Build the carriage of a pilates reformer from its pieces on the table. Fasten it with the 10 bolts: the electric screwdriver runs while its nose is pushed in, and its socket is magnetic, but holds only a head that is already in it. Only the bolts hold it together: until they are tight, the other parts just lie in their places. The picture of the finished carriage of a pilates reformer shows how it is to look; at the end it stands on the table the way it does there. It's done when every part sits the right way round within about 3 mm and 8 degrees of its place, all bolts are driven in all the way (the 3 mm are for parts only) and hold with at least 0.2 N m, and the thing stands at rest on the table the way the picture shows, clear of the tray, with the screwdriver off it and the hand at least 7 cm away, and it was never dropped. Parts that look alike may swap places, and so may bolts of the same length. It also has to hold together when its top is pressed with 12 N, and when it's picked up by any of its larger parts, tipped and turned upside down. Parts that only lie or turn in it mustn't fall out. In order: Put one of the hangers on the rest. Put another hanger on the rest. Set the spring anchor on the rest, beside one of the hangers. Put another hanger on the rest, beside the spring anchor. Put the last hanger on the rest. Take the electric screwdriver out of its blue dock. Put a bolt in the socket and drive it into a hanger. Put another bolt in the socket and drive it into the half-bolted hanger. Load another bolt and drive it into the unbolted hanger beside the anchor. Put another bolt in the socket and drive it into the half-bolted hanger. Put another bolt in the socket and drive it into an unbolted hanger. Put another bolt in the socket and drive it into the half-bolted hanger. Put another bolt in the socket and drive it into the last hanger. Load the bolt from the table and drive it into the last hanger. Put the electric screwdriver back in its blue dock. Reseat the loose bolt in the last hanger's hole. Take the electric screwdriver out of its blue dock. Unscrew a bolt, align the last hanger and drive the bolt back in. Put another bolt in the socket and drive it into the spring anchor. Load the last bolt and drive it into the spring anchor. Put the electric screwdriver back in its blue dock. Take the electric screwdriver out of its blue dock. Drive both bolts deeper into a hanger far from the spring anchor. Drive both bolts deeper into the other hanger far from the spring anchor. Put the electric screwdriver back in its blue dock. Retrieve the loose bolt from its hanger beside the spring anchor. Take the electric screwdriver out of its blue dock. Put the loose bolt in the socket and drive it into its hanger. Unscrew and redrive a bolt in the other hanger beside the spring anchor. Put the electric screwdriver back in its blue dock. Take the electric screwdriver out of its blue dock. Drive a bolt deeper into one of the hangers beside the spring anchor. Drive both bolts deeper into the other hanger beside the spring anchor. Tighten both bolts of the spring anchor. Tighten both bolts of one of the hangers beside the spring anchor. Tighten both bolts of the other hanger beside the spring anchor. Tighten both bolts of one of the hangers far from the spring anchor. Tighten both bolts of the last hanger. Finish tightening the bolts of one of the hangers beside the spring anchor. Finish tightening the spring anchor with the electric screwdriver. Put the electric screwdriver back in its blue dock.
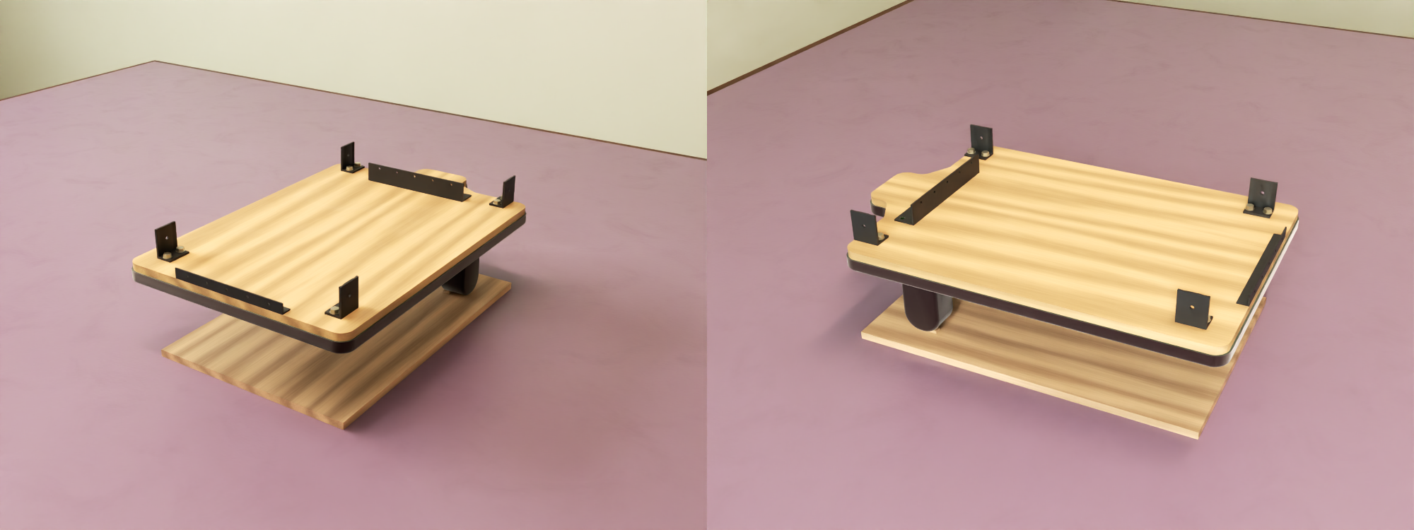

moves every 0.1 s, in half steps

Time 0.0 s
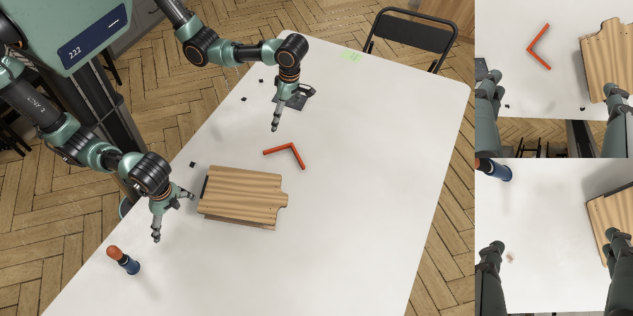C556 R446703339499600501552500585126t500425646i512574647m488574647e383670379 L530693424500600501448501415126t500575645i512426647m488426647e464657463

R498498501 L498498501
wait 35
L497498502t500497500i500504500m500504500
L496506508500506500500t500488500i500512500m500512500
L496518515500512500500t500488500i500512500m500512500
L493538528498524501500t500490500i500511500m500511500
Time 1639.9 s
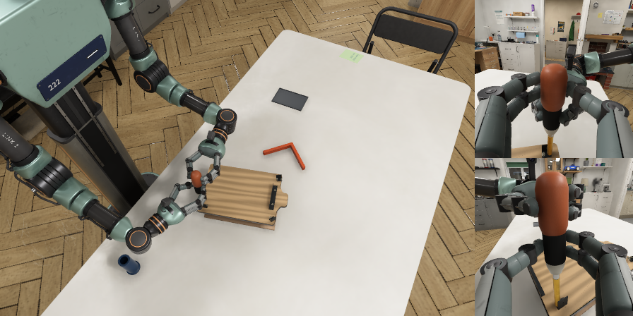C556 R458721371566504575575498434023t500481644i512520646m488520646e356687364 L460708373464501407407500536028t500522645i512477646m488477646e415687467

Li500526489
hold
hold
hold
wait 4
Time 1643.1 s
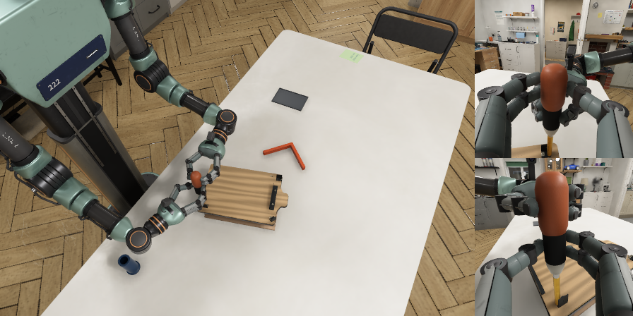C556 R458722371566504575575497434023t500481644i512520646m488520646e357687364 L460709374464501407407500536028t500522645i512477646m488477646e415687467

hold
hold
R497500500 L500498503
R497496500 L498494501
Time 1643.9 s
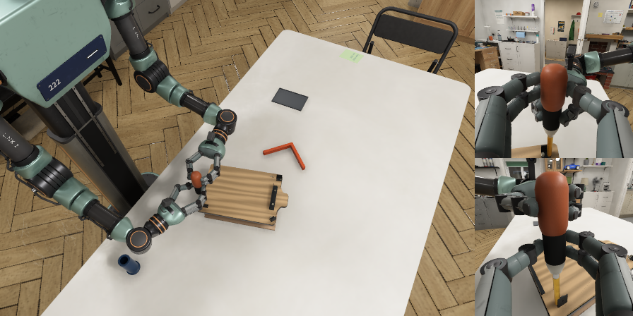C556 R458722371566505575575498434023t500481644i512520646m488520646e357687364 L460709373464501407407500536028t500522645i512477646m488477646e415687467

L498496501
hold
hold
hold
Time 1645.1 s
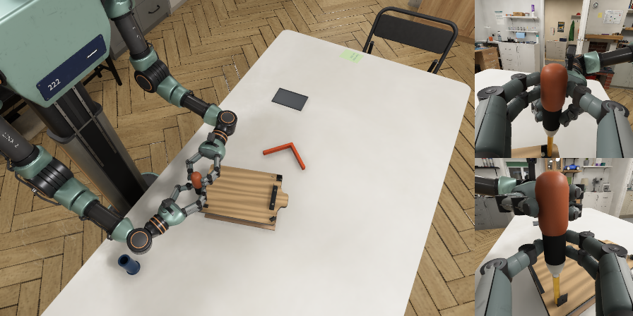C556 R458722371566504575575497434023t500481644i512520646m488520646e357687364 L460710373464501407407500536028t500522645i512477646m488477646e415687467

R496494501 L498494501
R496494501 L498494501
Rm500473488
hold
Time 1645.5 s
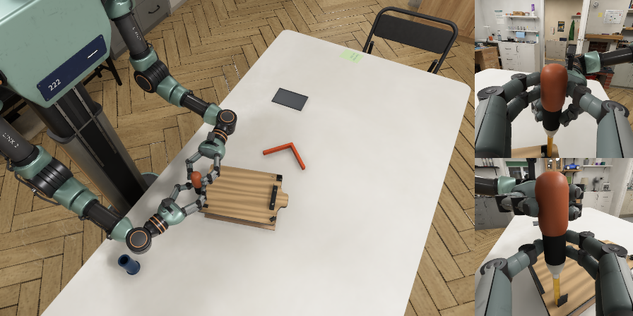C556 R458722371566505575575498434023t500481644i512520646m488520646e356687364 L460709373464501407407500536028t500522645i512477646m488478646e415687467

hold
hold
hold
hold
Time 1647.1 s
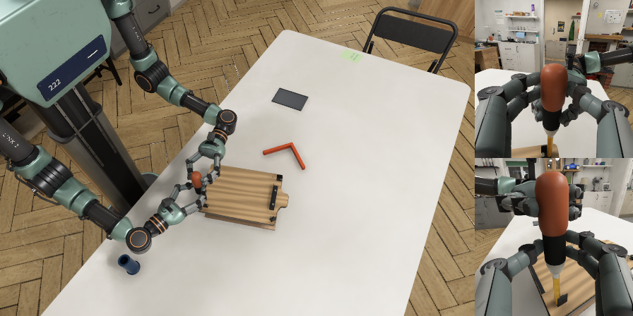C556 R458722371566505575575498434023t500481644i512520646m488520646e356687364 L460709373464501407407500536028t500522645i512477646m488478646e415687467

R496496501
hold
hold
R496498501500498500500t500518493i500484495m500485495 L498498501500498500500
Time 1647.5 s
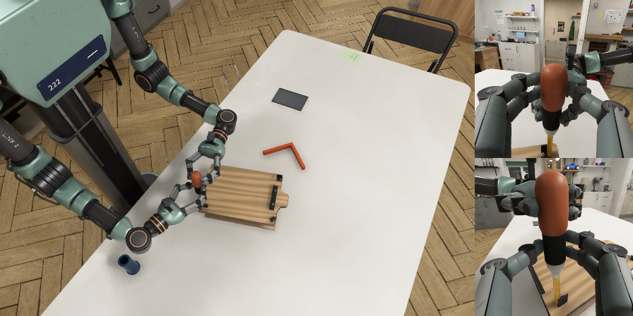C556 R458721371566505575575498434023t500481644i512520646m488520646e356687364 L460709373464501407407500536028t500522645i512477646m488477646e415687467

R497496500500490500500t500502500i500498500m500498500 L496496501500490500500
R497496500500488500500t500499500i500501500m500501500 L496496501500488500500
Rt500498500i500502500m500502500
Rt500497499i500503499m500503499 L498496501
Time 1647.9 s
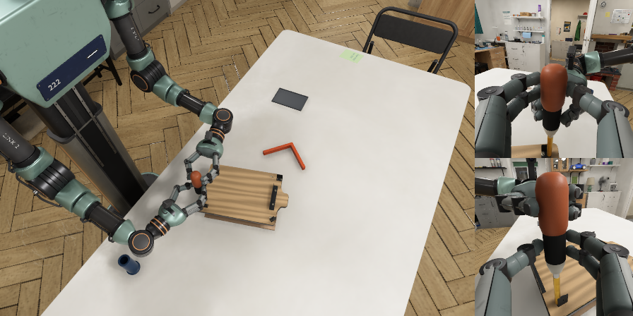C556 R458721371562505578578498438027t500478645i512523647m488523647e359686362 L460709373470501405405500530028t500522645i512477646m488477646e411688469

R497496502t500493500i500506500m500506500 L500494503
Rt500492500i500507500m500507500
R498496501 L497492502
R498494501i500503500m500503500
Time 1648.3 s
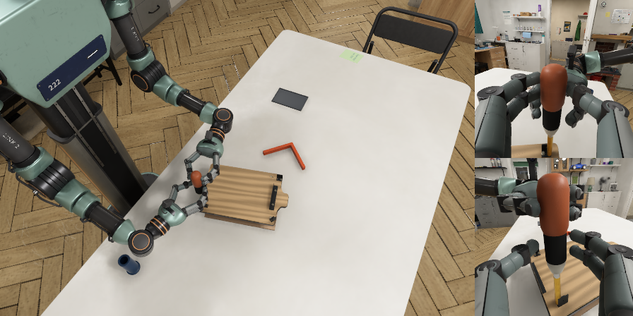C556 R458721371562505578578498438041t500471645i512529646m488529647e359686363 L460709374470501405405500530028t500522645i512477646m488477646e411688469

R498492501 L497492500
Rt500499501 L498494501
R498494501 L498492501
R498494501 L498492501
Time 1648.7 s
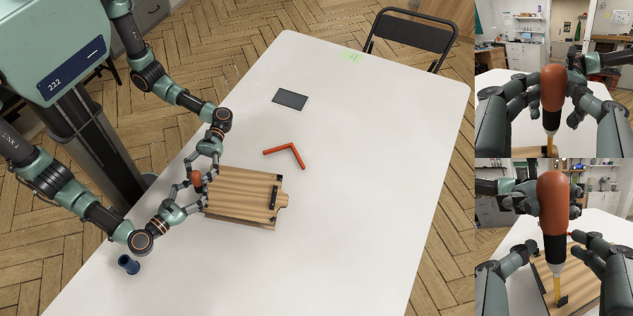C556 R458720371562505578578498438044t500469646i512530646m488530647e358686363 L460707374470501405405500530028t500522645i512477646m488477646e411688469

R498494501500504500500 L498492501500504500500
R498492501500508500500 L498492501500508500500
R500492503500508500500 L500492500500510500500
R498492504500506500500 L500494500
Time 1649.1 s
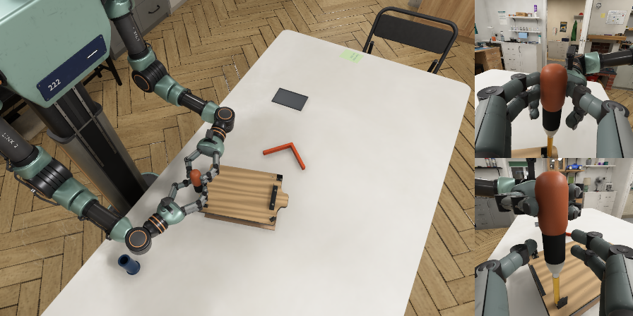C556 R458719371565505576576498435044t500469646i512530646m488530647e356687364 L460706373466501406406500534028t500522645i512477646m488477646e413687468

hold
hold
hold
L498496501
hold
hold
hold
hold
hold
hold
hold
hold
hold
hold
hold
Lm500528488
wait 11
Lt500468484
hold
hold
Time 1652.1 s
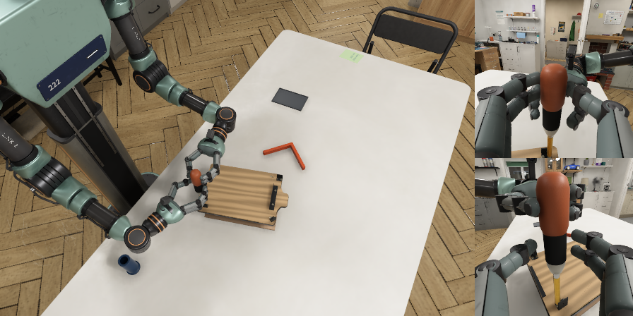C556 R458719371566505575575498434044t500469646i512530646m488530647e355687365 L460706373465501406406500535028t500522645i512477646m488477646e414687468

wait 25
R500498500
R504498499500502497500 L503498500
R510500497 L510500500
R513502498502500499500 L514500499
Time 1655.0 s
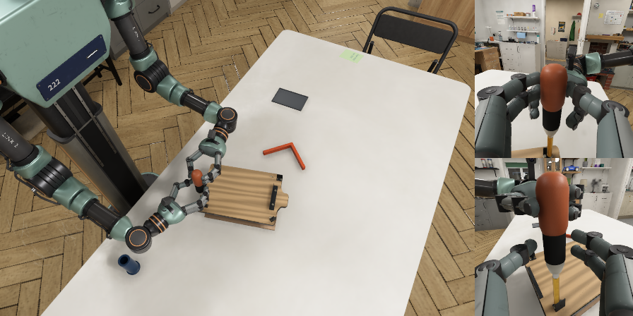C556 R459719370567504574575497433044t500469646i512530646m488530647e356687365 L461706373465501406406500535028t500522645i512477646m488477646e415687467

R515502497 L515502497
R508502497 L509502498
R500502500 L502502499
R497502500 L497502502
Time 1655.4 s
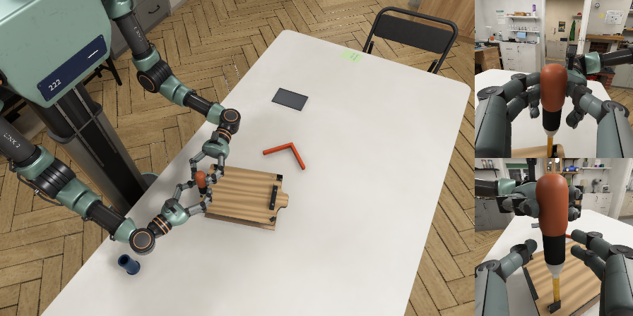C556 R461720370566504575575498434044t500469646i512530646m488530647e359686363 L463708372465501406406500535028t500522645i512477646m488477646e418687467

R498504501t500504500i500497500m500497500 L496500501
R498504501t500506500i500495500m500495500 L498500501
R498504501 L498502501
Rt500506500i500495500m500495500
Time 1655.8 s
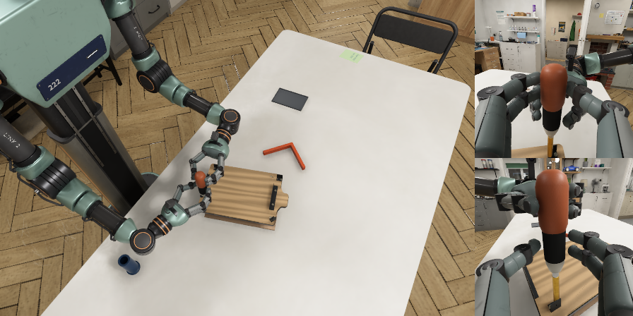C556 R461721370566504575575498434034t500475646i512526646m488526647e360686363 L463708373465501406406500535028t500522645i512477646m488477646e418687466

Rt500506500i500495500m500495500 L498500501500502500500
Rt500506500i500495500m500495500 L498500501
Rt500503500i500495500m500495500
Rt500500499i500500501m500498500
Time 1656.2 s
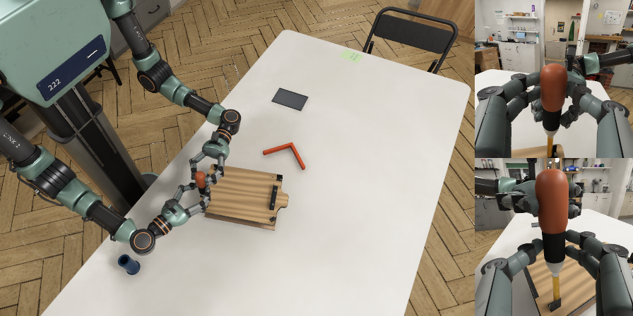C556 R461721370566504575575498434027t500478646i512522647m488522647e360686363 L463708373464501407407500536028t500522645i512477646m488477646e418686466

Rt500513495i500492497m500492497
Rt500526488i500482493m500482493
Rt500535481i500474488m500474489
hold
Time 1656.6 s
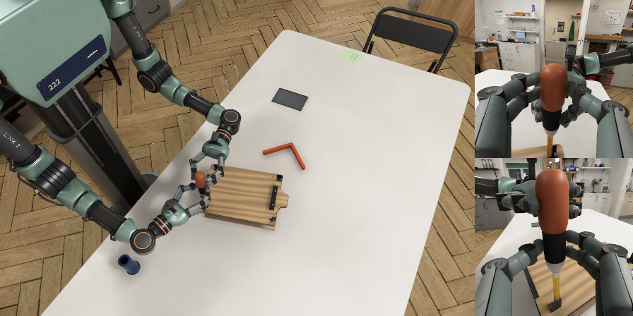C556 R461721370566504575575498434023t500481645i512521646m488520646e360686363 L463708373464501407407500536028t500522645i512477646m488477646e418686466

hold
hold
hold
Ri500474489
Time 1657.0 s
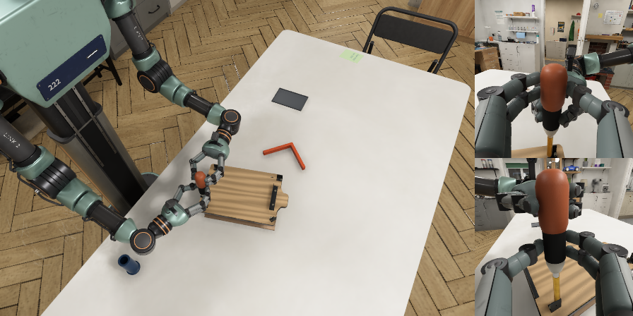C556 R461721370566504575575498434023t500481645i512521646m488520646e360686363 L463708372464501407407500536028t500522645i512477646m488477646e418686466

hold
Rm500474489
hold
Rt500532483
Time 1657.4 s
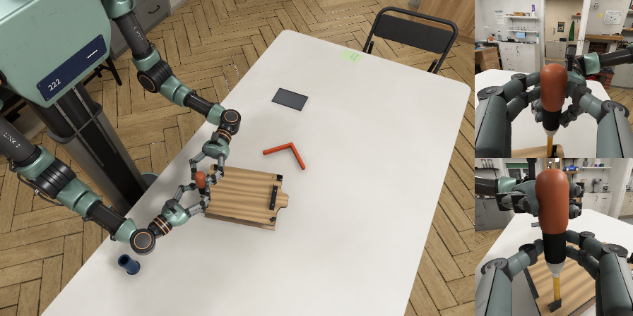C556 R461721370566504575575498434023t500481645i512521646m488520646e360686363 L463708372464501407407500536028t500522645i512477646m488477646e418686466

hold
hold
hold
hold
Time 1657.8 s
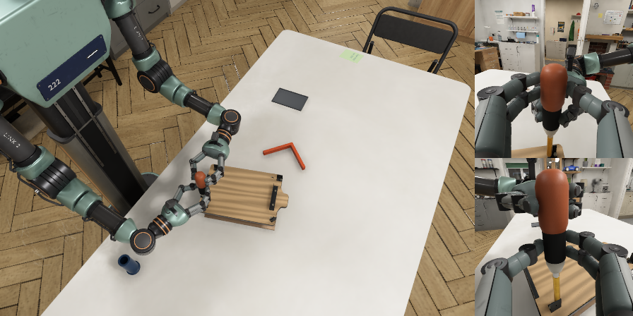C556 R461721370566504575575498434023t500481645i512521646m488520646e360686363 L463708372464501407407500536028t500522645i512477646m488477646e418686466

hold
hold
hold
hold
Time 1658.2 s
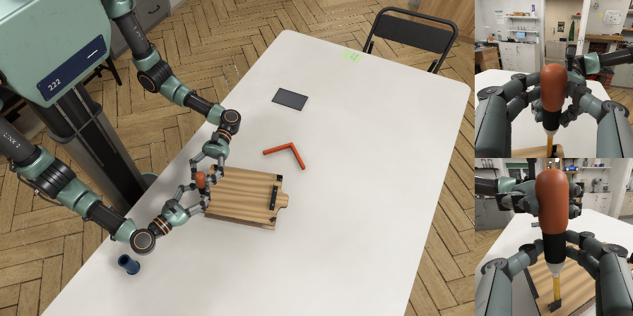C556 R461721370566504575575498434023t500481645i512521646m488520646e360686363 L463708372464501407407500536028t500522645i512477646m488477646e418686466

hold
hold
hold
hold
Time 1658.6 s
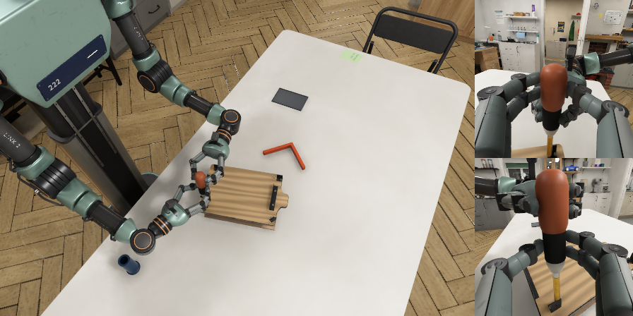C556 R461721370566504575575498434023t500481645i512521646m488520646e360686363 L463708372464501407407500536028t500522645i512477646m488477646e418686466

hold
hold
hold
hold
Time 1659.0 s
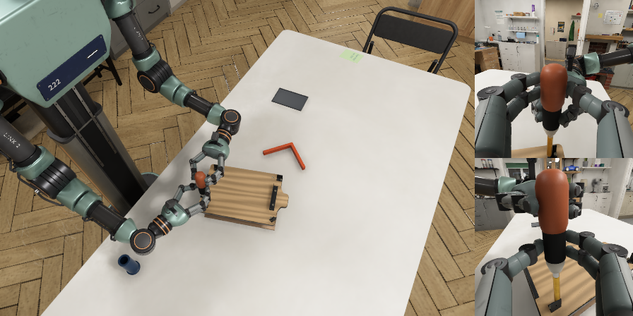C556 R461721370566504575575498434023t500481645i512521646m488520646e360686363 L463708372464501407407500536028t500522645i512477646m488477646e418686466

hold
hold
hold
hold
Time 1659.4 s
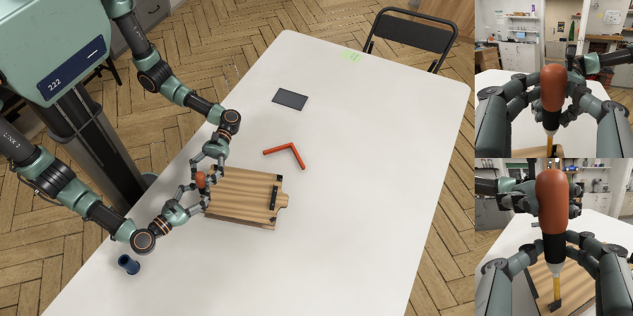C556 R461721370566504575575498434023t500481645i512521646m488520646e360686363 L463708372464501407407500536028t500522645i512477646m488477646e418686466

hold
hold
hold
hold
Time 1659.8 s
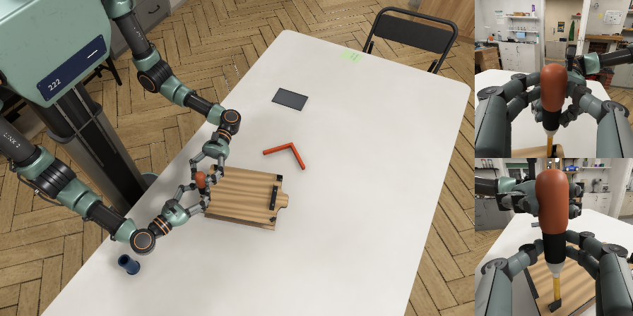C556 R461721370566504575575498434023t500481645i512521646m488520646e360686363 L463708372464501407407500536028t500522645i512477646m488477646e418686466

hold
hold
hold
hold
